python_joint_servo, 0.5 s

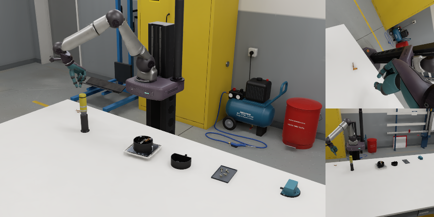R joints 12 37 -35 89 11 89 116, 387 -237 179, 18 37 -91, -97 -10 -24, 5, tips 15 33 125, 16 61 125, 6 44 74, -10 40 66, -21 39 59. Torso joints 630. Base. Camera 1722 1357 880, -74 -55 -38, -60 80 1
arm.servo_j([0.203, 0.643, -0.615, 1.546, 0.196, 1.555, 2.019])
arm.gripper.move(0.005)
arm.move_thumb(0.015, 0.033, 0.125)
arm.move_index(0.016, 0.061, 0.125)
arm.move_middle(0.006, 0.044, 0.074)
arm.move_ring(-0.010, 0.040, 0.066)
arm.move_little(-0.021, 0.039, 0.059)
torso.move(0.630)
base.move(0.000, 0.000, 0.000)

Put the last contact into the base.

arm.servo_j([0.343, 0.834, -0.641, 1.463, 0.395, 1.625, 2.240])
arm.gripper.move(0.004)
arm.move_middle(0.006, 0.044, 0.073)
